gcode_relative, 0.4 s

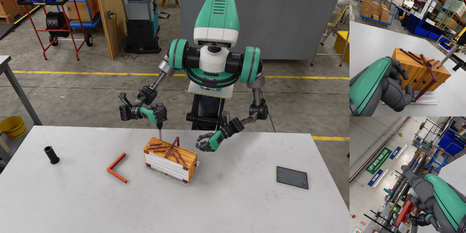R 528 -127 389, -60 77 22, 80 59 11, 0, tips 67 95 79, 21 33 70, 5 30 61, -11 28 57, -27 36 68. L 506 0 141, 0 -89 -46, -100 3 -5, 4, tips 18 -33 107, 18 -61 108, 6 -43 74, -10 -40 66, -21 -38 59. Base. Camera 1273 101 1053, -70 -19 -69, -26 97 -1

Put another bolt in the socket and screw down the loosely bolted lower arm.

T1 G91 G1 X0.5 Y0.2 Z-2.4
T2 G91 G1 X0.0 Y0.0 Z0.0 A0.0 B0.0 C0.0 S3.8
